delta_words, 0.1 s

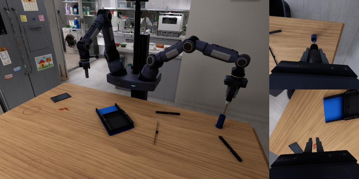R -350 462 1108, 0 100 0, 40 0 -92, 13. L 614 467 859, 0 100 0, 93 0 -38, 32. Base. Camera 723, 1 46 89, 100 -3 0

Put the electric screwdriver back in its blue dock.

R right 0 tipaway 0 L left 1 down 19 tipaway 0 close 32 B500500500
